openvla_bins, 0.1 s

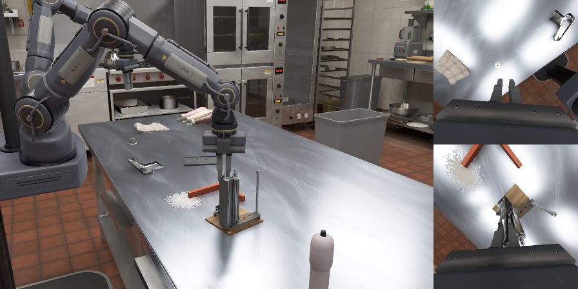R 19 85 1028, 0 95 30, 100 2 -5, 9. L -387 -255 1672, 1 95 30, -32 28 -90, 13. Base. Camera 529, 0 -96 -30

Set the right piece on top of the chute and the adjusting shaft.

128 125 127 128 128 128 22 128 128 128 128 128 128 31 128 128 128
